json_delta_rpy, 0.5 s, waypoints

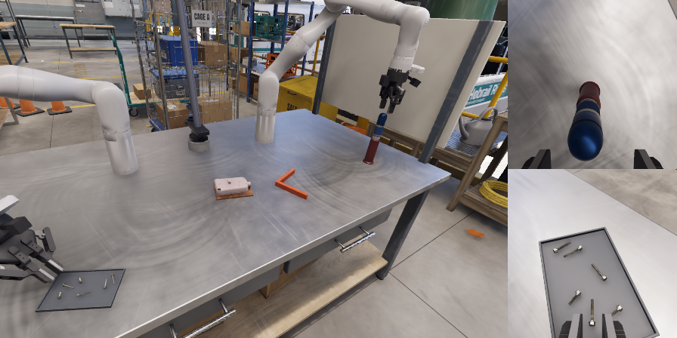R 520 -548 52, 49 51 -71, 73 -68 0, 15. L 472 635 264, 0 0 -100, 87 -50 0, 63. Camera 1053 -381 554, -71 47 -52, 52 85 6

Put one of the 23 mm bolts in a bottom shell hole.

{"right": {"position": {"x": 9.0, "y": 11.7, "z": -20.9}, "rotation": {"roll": 0.0, "pitch": 0.1, "yaw": -0.3}, "grip": 0.13}, "left": {"position": {"x": 0.1, "y": -0.1, "z": 0.0}}}
